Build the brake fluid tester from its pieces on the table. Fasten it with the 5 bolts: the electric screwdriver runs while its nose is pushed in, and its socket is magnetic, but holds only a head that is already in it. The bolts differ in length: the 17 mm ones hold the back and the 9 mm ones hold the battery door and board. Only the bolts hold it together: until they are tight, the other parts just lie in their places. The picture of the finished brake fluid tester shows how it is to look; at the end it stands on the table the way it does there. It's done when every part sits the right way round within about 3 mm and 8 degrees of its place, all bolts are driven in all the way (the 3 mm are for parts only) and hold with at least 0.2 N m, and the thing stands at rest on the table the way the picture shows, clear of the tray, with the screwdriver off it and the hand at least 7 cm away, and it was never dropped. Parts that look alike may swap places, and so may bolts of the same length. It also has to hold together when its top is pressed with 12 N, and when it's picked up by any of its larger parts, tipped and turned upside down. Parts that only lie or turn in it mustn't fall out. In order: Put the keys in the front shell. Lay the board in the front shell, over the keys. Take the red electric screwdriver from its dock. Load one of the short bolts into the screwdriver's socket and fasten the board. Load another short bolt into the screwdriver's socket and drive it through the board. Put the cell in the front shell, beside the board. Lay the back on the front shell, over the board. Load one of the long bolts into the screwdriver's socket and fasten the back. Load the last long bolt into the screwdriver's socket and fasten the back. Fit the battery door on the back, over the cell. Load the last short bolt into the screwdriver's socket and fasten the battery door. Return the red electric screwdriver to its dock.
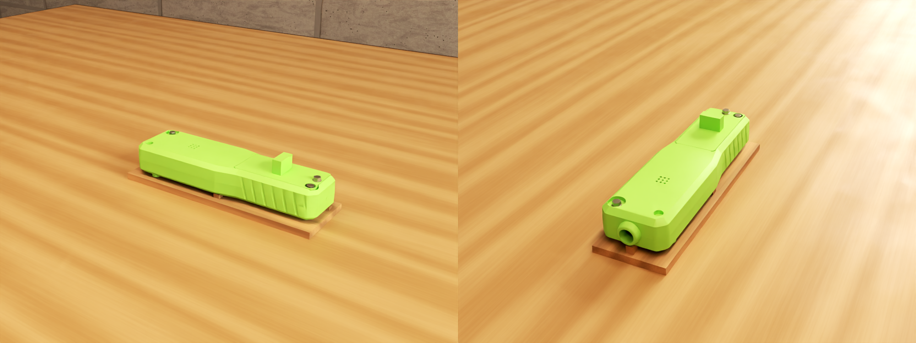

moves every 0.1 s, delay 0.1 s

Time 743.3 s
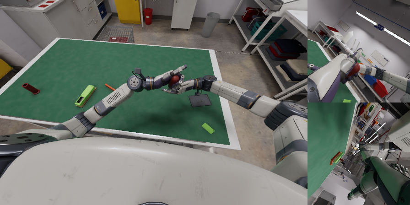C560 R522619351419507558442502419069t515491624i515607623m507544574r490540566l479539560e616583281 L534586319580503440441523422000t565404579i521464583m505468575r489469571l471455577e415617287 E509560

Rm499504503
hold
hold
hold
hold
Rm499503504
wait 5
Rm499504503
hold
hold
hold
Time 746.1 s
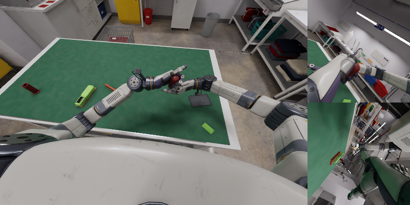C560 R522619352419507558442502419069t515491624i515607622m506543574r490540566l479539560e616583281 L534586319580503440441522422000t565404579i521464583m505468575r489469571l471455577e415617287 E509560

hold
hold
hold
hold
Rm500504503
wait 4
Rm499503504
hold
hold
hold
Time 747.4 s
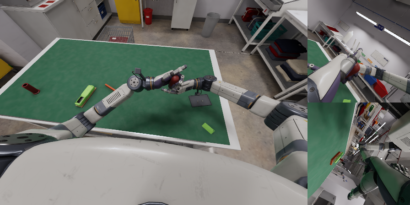C560 R522619352419507558442502419070t515491624i515609622m506544575r490540566l479539560e616583281 L534586319580503440441522422000t565404579i521464583m505468575r489469571l471455577e415617287 E509560

hold
hold
hold
hold
Ri498481505
Rm499504503
Ri497480505
hold
Rm499503504
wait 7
Ri496478505m500503503
hold
hold
L502503495
hold
hold
Rm500504503
hold
hold
hold
hold
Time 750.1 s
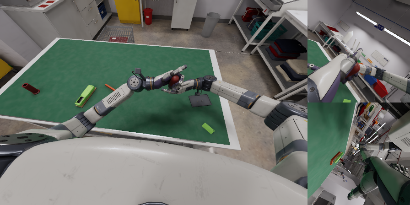C560 R522619352419507558442502419069t515491624i515607622m507544574r490540566l479539560e616583281 L534586319580503440441522422000t565404579i521464583m505468575r489469571l471455577e415617287 E509560

hold
hold
hold
Rm500503504
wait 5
Rm499503504
hold
hold
Rm499504503
hold
hold
Rm499504503
Ri498480505
hold
Ri497480505m499503504
hold
hold
hold
hold
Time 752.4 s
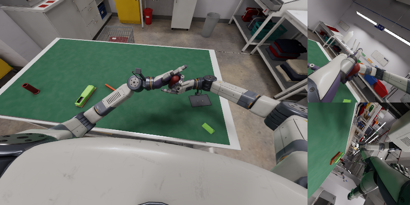C560 R522619352419507558442502419070t515491624i515608622m506544574r490540566l479539560e616583281 L534586319580503440441522422000t565404579i521464583m505468575r489469571l471455577e415617287 E509560

hold
hold
Ri496478505
hold
Ri496479505
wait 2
Rm500504504
hold
Rt500496499i496482504
R500495505
R501495504
R501495503
R501496502 Lm500497492
R501496501m500503503
R501496499
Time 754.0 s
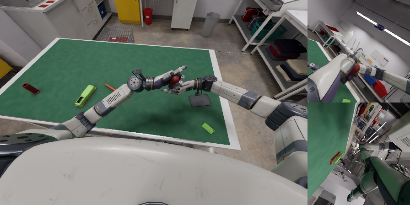C560 R523619351419507559441502419073t515488623i515608622m506544575r490540566l479539560e617583280 L534586319580503440441522422000t565404579i521464583m504468575r489469571l471455577e415617287 E509560

R501495498
R502495497
R503495495
R505496493m499503503
R506497492i497484504
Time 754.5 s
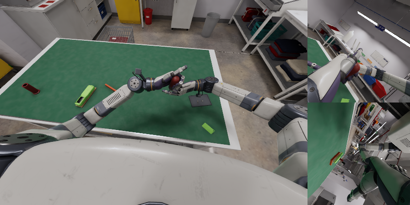C560 R524618348420507559441502419073t515488623i515607622m507544574r490540566l479539560e618582278 L534586318580501440441520422000t565404579i521464583m504468575r489469571l471455577e415617286 E509560

R507497490
R511498488i499487503 Lr500499495
R516498487
R521498485i501493502
R523498484m500499499
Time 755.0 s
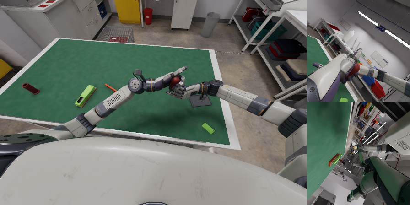C560 R529617342420507559441502420069t515487623i512597625m506546577r490540566l479539560e625580270 L535587318580498440442518421000t565403578i521464583m504468575r489469570l471455577e415618285 E509560

R522498484i501494501
R518498486i501502500
R512498490i502511498m500499499
R508499494i501512497
Rm500498498
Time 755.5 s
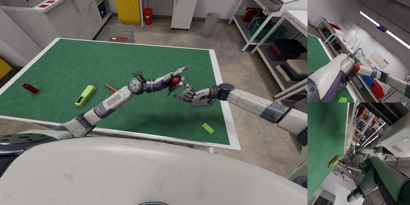C560 R538616335420507559441502420069t515487623i515598626m506545576r490540566l479539560e629578264 L534587318581498441442517420000t564403578i521464583m504468575r489470570l471455577e415618286 E509560

Ri500504499
hold
hold
hold
hold
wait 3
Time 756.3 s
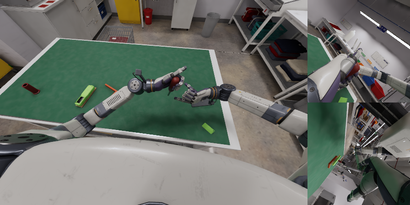C560 R539616335420507559441502419072t515488623i515606624m506543574r490540566l479539560e629577263 L534587318581497441442516420000t564403578i521464583m504468575r489470570l471455577e415618286 E509560

hold
hold
hold
hold
hold
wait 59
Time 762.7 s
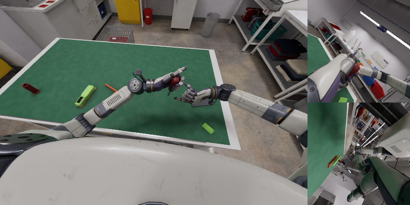C560 R539616335420507559441502419072t515488623i515606624m506543574r490540566l479539560e629577263 L534587318581497441442516420000t564403578i521464583m504468575r489470570l471455577e415618286 E509560

hold
hold
hold
hold
hold
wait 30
